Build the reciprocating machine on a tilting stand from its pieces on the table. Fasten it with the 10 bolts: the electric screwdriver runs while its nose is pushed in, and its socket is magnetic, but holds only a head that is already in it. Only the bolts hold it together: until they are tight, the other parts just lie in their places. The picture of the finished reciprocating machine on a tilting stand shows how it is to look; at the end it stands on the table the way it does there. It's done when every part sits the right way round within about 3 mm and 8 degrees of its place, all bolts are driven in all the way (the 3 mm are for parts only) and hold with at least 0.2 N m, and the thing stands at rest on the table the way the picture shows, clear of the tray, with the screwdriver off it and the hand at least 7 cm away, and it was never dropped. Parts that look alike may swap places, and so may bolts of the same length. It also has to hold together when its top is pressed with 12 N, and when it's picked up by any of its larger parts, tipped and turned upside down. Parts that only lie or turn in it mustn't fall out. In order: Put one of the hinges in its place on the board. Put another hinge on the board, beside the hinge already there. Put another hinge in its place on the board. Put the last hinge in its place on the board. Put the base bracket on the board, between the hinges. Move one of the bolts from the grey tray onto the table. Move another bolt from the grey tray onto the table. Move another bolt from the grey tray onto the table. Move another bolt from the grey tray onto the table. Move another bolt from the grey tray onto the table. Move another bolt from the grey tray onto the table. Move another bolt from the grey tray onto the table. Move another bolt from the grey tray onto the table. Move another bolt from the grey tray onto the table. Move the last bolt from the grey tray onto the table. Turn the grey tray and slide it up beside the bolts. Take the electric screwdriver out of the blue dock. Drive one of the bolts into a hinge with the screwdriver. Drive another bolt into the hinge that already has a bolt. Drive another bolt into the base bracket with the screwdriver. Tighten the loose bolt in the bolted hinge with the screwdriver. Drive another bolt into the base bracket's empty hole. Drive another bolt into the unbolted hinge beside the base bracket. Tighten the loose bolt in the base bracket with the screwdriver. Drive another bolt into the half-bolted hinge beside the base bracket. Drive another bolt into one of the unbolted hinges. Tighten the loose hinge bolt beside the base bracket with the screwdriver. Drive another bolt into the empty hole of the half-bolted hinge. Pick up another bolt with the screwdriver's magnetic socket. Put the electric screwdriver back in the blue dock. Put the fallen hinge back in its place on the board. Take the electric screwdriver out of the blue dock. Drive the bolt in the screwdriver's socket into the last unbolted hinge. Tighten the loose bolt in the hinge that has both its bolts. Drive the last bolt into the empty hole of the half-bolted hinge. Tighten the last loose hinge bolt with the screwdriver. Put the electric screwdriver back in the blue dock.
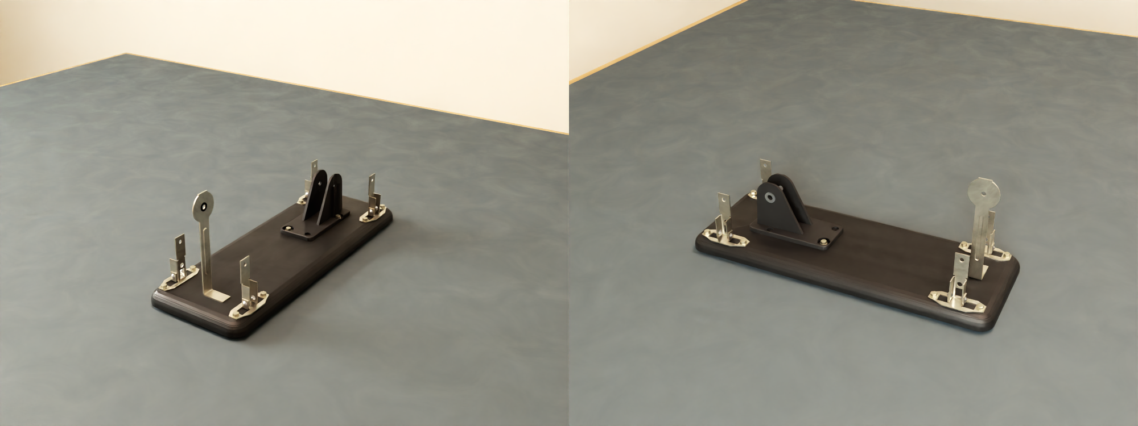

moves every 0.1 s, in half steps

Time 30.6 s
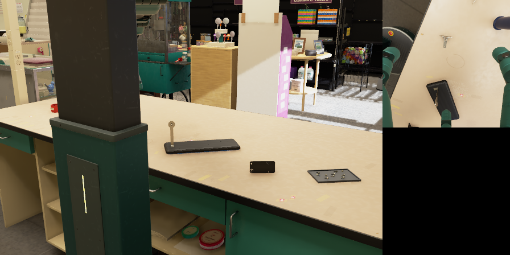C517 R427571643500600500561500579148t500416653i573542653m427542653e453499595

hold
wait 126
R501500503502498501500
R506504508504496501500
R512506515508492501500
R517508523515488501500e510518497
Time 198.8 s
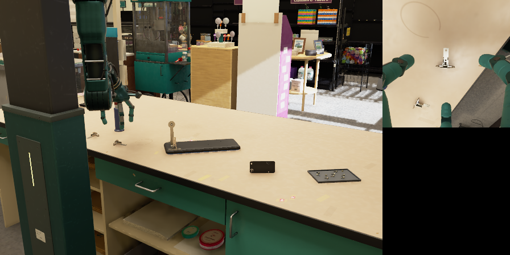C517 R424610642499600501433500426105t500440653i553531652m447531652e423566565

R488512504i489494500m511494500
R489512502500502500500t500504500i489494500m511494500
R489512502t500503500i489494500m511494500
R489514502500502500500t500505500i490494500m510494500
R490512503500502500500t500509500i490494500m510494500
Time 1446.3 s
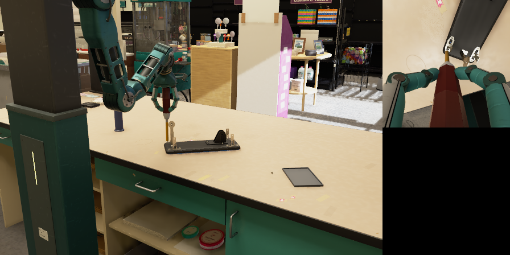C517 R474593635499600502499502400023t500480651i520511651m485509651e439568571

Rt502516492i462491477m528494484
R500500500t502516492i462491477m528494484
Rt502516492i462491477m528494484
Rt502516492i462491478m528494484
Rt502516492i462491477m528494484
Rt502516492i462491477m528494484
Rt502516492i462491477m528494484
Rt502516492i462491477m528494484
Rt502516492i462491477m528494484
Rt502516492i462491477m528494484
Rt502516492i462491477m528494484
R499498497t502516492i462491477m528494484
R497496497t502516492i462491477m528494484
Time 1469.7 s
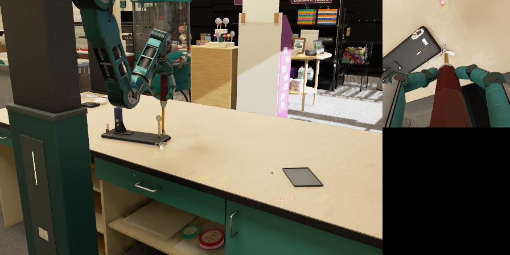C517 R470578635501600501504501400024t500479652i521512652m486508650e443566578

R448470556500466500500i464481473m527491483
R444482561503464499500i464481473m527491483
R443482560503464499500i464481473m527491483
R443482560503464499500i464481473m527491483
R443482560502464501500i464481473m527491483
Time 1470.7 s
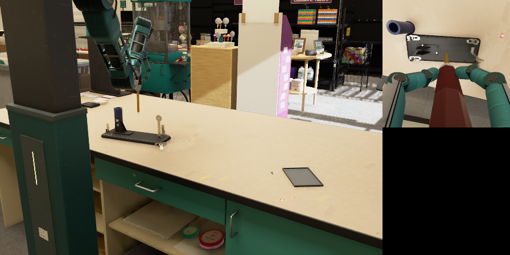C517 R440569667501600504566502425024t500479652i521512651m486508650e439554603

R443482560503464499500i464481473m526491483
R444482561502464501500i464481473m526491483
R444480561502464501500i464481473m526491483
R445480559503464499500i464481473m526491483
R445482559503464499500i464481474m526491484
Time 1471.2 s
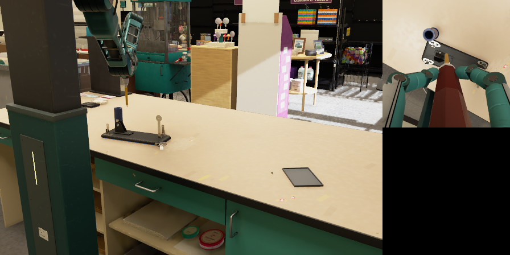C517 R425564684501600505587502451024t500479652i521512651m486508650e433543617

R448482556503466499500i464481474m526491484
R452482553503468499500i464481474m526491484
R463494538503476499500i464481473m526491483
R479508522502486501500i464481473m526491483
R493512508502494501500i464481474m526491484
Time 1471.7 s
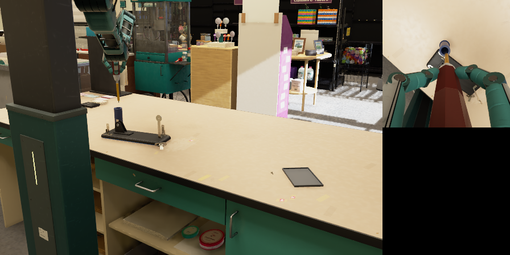C517 R413563696501600506596501474024t500479652i520512651m486508650e429532627

R499504502i464481474m526491484
Ri464481474m526491484
Ri464481473m526491483
Ri464481473m526491483
Ri464481474m526491484
Ri464481474m526491484
Ri464481474m526491484
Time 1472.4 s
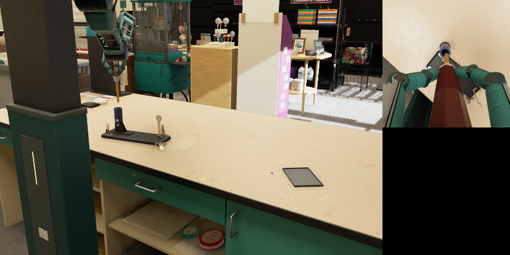C517 R413564696500600507597501474024t500479652i521512652m486508650e429532626

Ri464481473m526491483
Ri464481473m526491483
Ri464481474m526491484
Ri464481474m526491484
Ri464481474m526491484
Ri464481473m526491483
Ri464481473m526491483
Ri464481474m526491484
Ri464481474m526491484
Ri464481474m526491484
Ri464481473m526491483
Ri464481473m526491483
Ri464481474m526491484
Ri464481474m526491484
Ri464481474m526491484
Rt501520490i464481473m526491483
Rt501520490i464481473m526491483
Ri464481474m526491484
Ri464481474m526491484
Ri464481474m526491484
Rt501520490i464481473m526491483
Rt501520490i464481473m526491483
Ri464481474m526491484
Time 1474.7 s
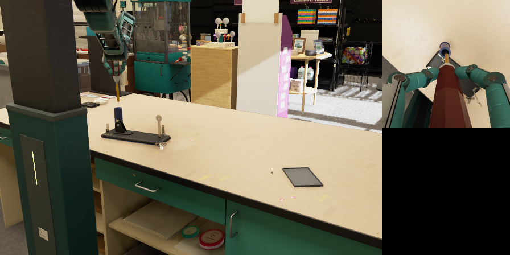C517 R413564696500600507597501474024t500479652i520512651m486508650e429532626

Rt501520490i464481473m526491484
Rt501520490i464481473m526491484
Ri464481474m526491484
Ri464481474m526491484
Rt501520490i464481473m526491484
Rt501520490i464481473m526491484
Rt501520490i464481473m526491484
Rt501520490i464481473m526491484
Rt501520490i464481473m526491484
Rt501520490i464481473m526491484
Rt501520490i464481473m526491484
Rt501520490i464481473m526491484
Rt501520490i464481473m526491484
Rt501520490i464481473m526491484
R499500497t501520490i464481473m526491484
R499516497499500502500t501520490i464481473m526491484
R501534498501500504500t501520490i464481473m526491484
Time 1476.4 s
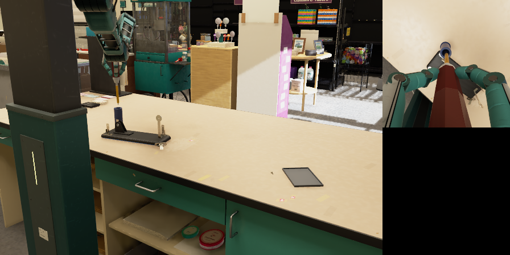C517 R413566696500600507597502474024t500479652i520512651m486508650e429533626

R503552499t501520490i464481473m526491484
R503562499t501520490i464481473m526491484
R501568498t501520490i464481473m526491484
R500568500t501520490i464481473m526491484
R498568499t501520490i464481473m526491484
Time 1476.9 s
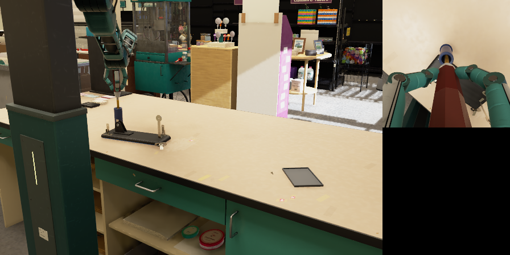C517 R413585696499600507597503474024t500479652i520512651m486508650e429538622

R500566500t501520490i464481473m526491484
R501558498t501520490i464481473m526491484
R501544498t501520490i464481473m526491484
R501524498t501520490i464481473m526491484
Rt501520490i464481473m526491484
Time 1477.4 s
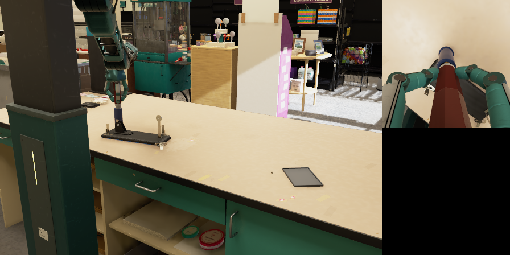C517 R413597696499600507597503474024t500479652i520512651m486508650e429539621

Rt501520490i464481473m526491484
Rt501520490i464481473m526491484
Rt501520490i464481473m526491484
Rt501520490i464481473m526491484
Rt501520490i464481473m526491484
Rt501520490i464481473m526491484
R500498500t501520490i464481473m526491484
R500502500t501520490i464481473m526491484
R500504500t501520490i464481473m526491484
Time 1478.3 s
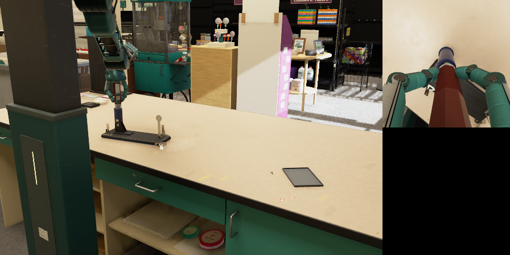C517 R413597696498600507597503474024t500479652i520512651m486508650e429539621

R498506499t501520490i464481473m526491484
R501508498t501520490i464481473m526491484
R500498500t501520490i464481473m526491484
Rt501520490i465481473m526491484
R500498500t501520490i464481473m526491484
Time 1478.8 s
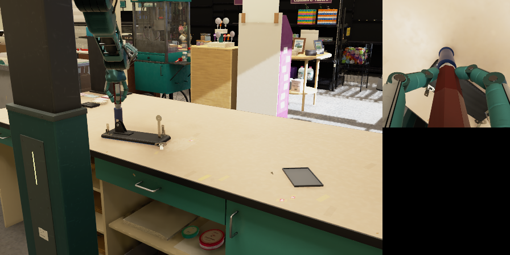C517 R413597696498600507597503474024t500479652i520512651m486508650e429539621

Rt501520490i465481473m526491484
Rt501520490i465481474m526491484
Rt501520490i465481474m526491484
Rt501520490i465481474m526491484
Rt501520490i465481474m526491484
Rt501520490i465481474m526491484
R500498500t501520490i465481474m526491484
R500500500t500512495i477488487m516494492
Rt500502499i495498498m503499499
Rt500499500i501500500m499500500
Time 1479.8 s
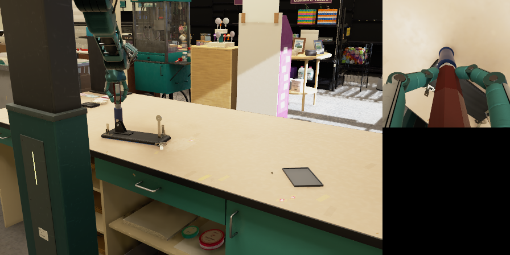C517 R413597696498600507597503474025t500479652i521512652m485508651e429539621

Rt500499500i501500500m499501500
Rt500498500i501500500m499501500
Rt500498500i501501500m498501500
Rt500492500i506504500m491505500
Rt500487500i512507500m484510501
Rt500486500m484509501
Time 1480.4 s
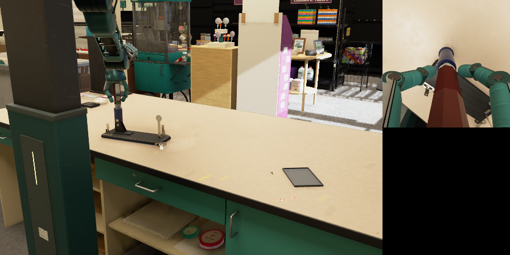C517 R413597696499600507597503474043t500470652i528516652m477514651e429539621

Ri506504500
hold
hold
R500492500
R500472500
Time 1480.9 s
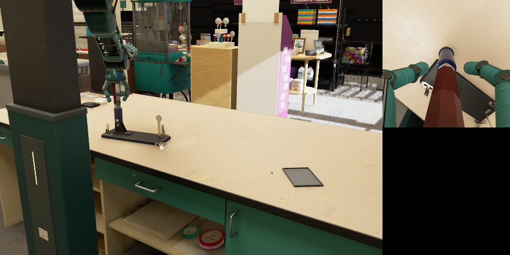C517 R413597696499600507597503474062t500461652i534520652m466520652e429539621

R500452500
R500438500
R500432500
R500432500
R500432500
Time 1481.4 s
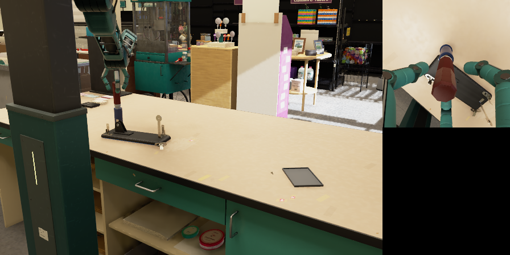C517 R413581696499600507597503474062t500461652i534520652m466520652e429538622

R500432500
R500436500
R501444498
R501456498
hold
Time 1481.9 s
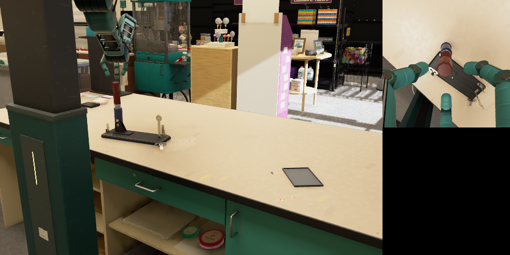C517 R413566696498600507597503474062t500461652i534520652m466520652e429533626

R500494500
hold
hold
hold
hold
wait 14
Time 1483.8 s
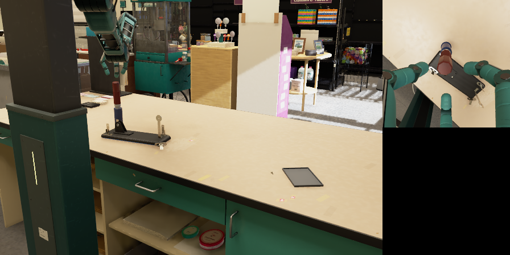C517 R413565696499600507597503474062t500461652i534520652m466520652e429533626

hold
hold
hold
hold
hold
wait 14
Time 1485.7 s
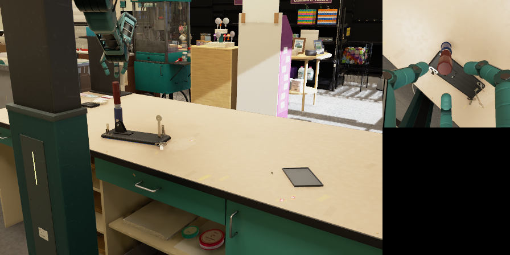C517 R413565696499600507597503474062t500461652i534520652m466520652e429533626

hold
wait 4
R503502497503496497500t500494500i505503500m495503500
R508504488514488490500t500489500i510506500m490506500
R513506475525478483500t500484500i514508500m486508500
R519508464536468477500t500483500i516509500m485509500
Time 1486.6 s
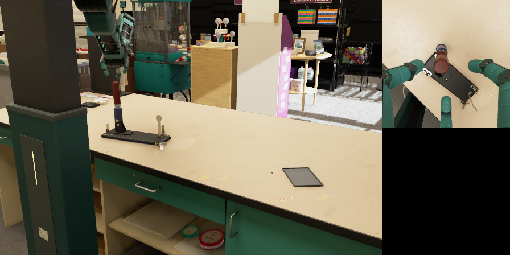C517 R415565693504598517599499483082t500450652i542524652m458525652e429539622

R525508460540462470500t500486500i513507500m488507500
R527506459542460466500t500492500
R527502459540458465500
R529498459538458465500
R529496459539458463500
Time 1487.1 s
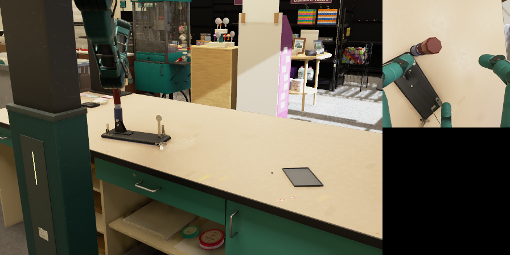C517 R423566684517581557594470515109t500437653i555532652m446531652e428556602

R529494459537458460500
R532494458536458460500
R531498460532458458500
R530502462526456456500
R530504462520454454500
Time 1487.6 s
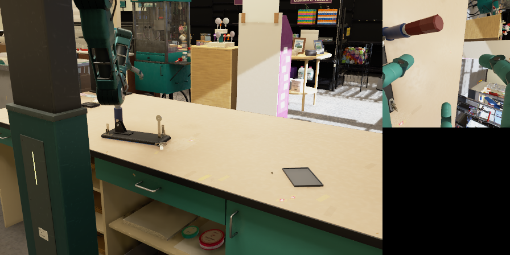C517 R431564673513552585566432532110t500437653i555532652m446531652e430566581

R530506462519452454500
R530510462517452453500
R530514462517454453500
R530516464515454452500
R530518464513452452500
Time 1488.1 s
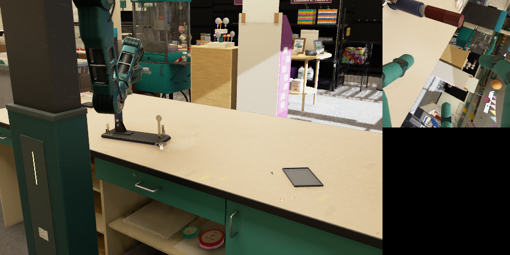C517 R438566664494537593520409537110t500437653i555532652m446531652e430569566

R532518465508452452500
R532518465507452451500
R532520465505452451500
R529520466502452452500
R529520466498454451500
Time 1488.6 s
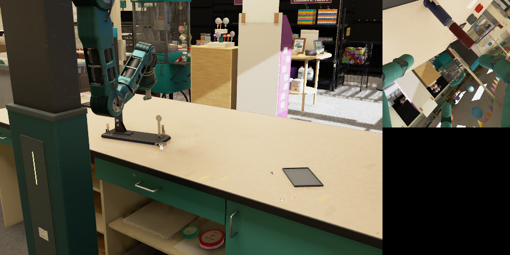C517 R446572654467539586459412524110t500437653i555532652m446531652e431570561

R530522464497454450500
R532524465494452451500
R531524466492452451500
R529526466488454451500
R527528465485454452500
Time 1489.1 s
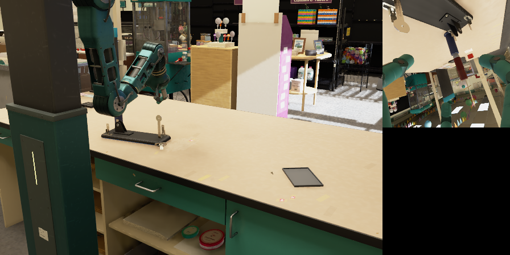C517 R455579644456562565419442501110t500437653i555532652m446531652e433570563

R527528467483454452500
R527530467481454453500
R525532466478454454500
R525532466476456453500
R525534466474456455500
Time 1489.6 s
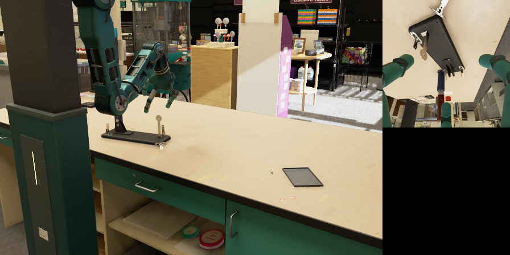C517 R462588634468588534407478470110t500437653i555532652m446531652e433570564

R525536466471458456500
R526536469470458458500
R523532472473464463500
R516526478478472471500
R510518484486482480500
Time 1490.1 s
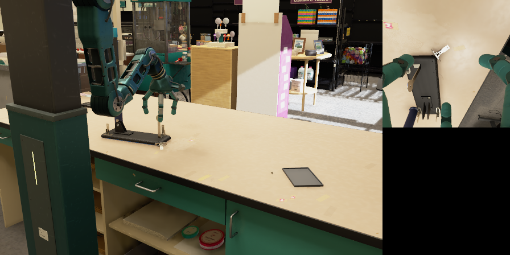C517 R469596626493600505418497443110t500437653i555532652m446531652e430570561

R505508493493492491500
R501502498
R500500500500500500500
hold
hold
hold
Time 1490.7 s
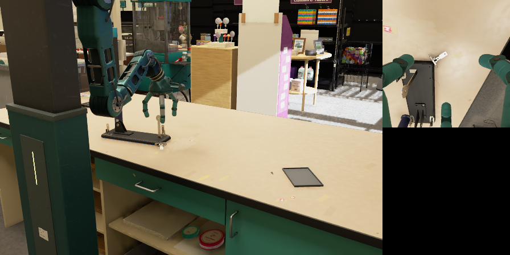C517 R470598624499600500421500438110t500437653i555532652m446531652e430570561

hold
hold
hold
hold
hold
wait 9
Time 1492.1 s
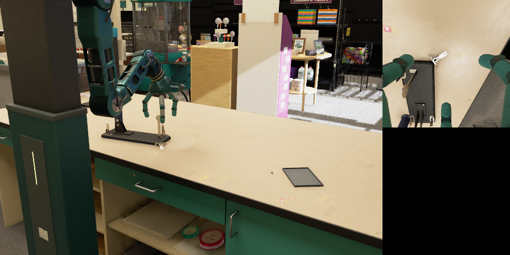C517 R470598624499600500421500438110t500437653i555532652m446531652e430570561

hold
hold
hold
hold
hold
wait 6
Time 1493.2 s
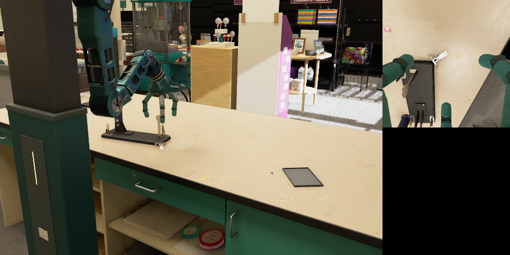C517 R470598624499600500421500438110t500437653i555532652m446531652e430570561

hold
hold
hold
hold
Rt500498500i501501500m498501500
Rt500493501i506503501m493504501
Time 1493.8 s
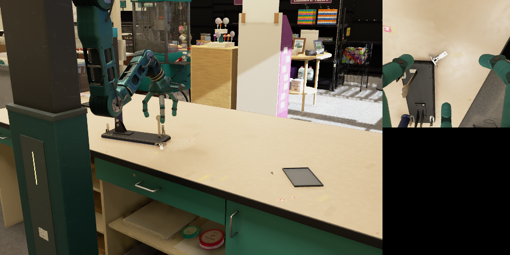C517 R470598624499600500421500438111t500436653i555532652m445532652e430570561

Rt500488501i512507501m487507501
Rt500483500i515509500m484509500
Rt500489500i512507499m488507499
Rt500492499
Rt500495499m498501500
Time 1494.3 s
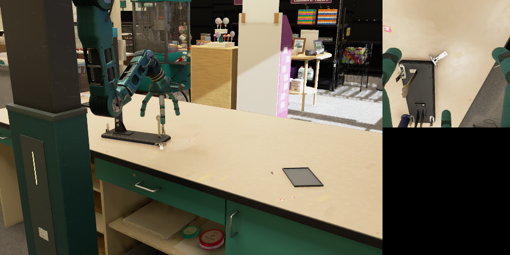C517 R470598624499600500421500438148t500418653i572542652m427542652e430570561

Rt500497499
Rt500499500
hold
hold
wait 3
R500504500t500504500i496498500m503498500
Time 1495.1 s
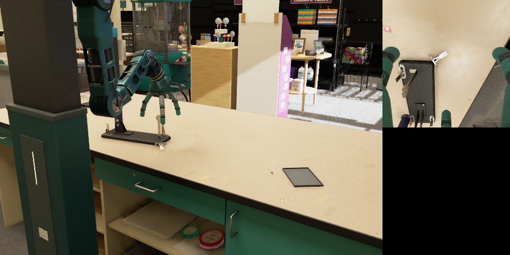C517 R470598624499600500421500438148t500416653i573542652m427542653e430570561

R500512500t500510500i491495500m508495500
R498520499t500512500i489494500m510494500
R500522500500498500500t500510500i490494500m509495500
R500522500t500507500i490494500m509495500
R499522502t500505500i489494500m509495500
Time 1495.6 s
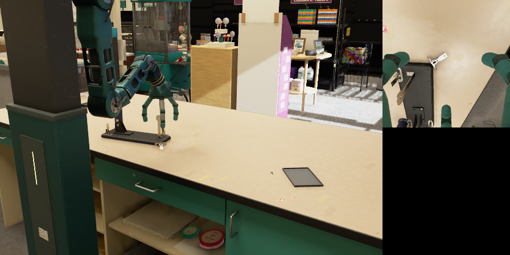C517 R470603624499600500422499438119t500431653i557533652m441534653e429570559

R499522502t500505500i490494500m509495500
R500522500t500506500i490494500m509495500
R501522498t500507500i489494500m510494500
R498522499500498500500t500508500i490494500m510494500
R498522499t500509500i490494500m510494500
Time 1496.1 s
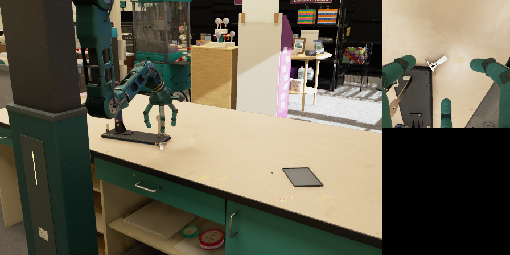C517 R470609624499600500422499437089t500441653i542524652m455526653e428570557

R500522500t500509500i490494500m510494500
R499522502t500509500i490494500m510494500
R499522502t500508500i490494500m511494500
R500522500t500511500i489494500m511494500
R501522498t500512500i490494500m511494500
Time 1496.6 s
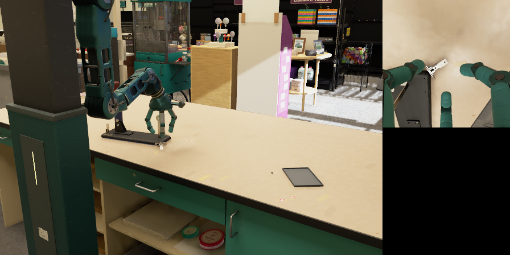C517 R470615624499600500422499437057t500456653i527516653m470517653e427570556

R499522497t500513500i495497500m510494500
R498522499t500513500i496498500m505497500
R499518502t500513500m504498500
R499510502t500505498i493496498m507496497
Rt500511495i484490492m517490492
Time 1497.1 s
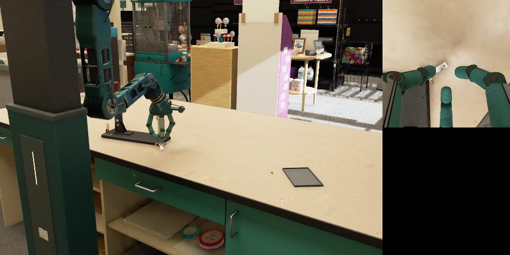C517 R469619624499600500422499437031t500473652i519511652m481511652e427570555

R500500500500498500500t500516493i478487488m522487488
Rt500513495i485491492m515491492
Rt500505498i496498498m504498498
Rt500490505i515509507m485509507
Rt500489506
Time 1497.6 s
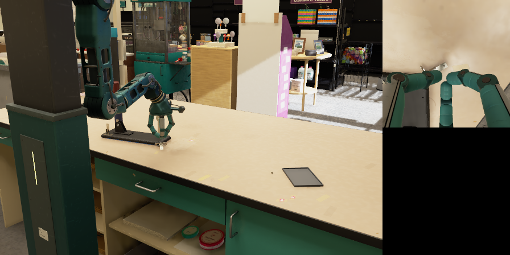C517 R469619624499600500423499436015t500481649i512507649m488507649e427570555

hold
hold
Ri502501501m498501501
hold
hold
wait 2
